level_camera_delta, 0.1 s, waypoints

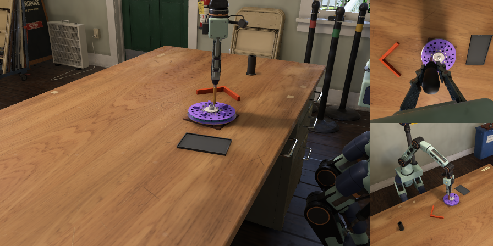R 107 351 1166, 0 100 0, -4 0 -100, 32. Base. Camera 509, 0 42 91, 100 -1 0

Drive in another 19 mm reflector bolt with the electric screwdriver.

R500500500500500500468 B500499500
